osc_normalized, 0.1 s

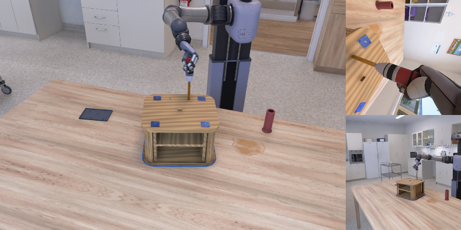R 621 -416 345, 61 -43 -67, 57 82 -1, 0, tips 15 43 99, 17 46 105, 5 38 100, -11 41 102. Base. Camera 1776 -608 912, -82 10 -56, 12 99 1

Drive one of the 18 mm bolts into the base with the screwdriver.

[0.000, 0.000, 0.000, 0.000, 0.000, 0.000, 1.00, 0.000, 0.000, 0.000, 0.000, 0.000, 0.000, 0.000, 0.000, 0.000, 0.000, 0.000, 0.000, 0.000, 0.000, 0.000]
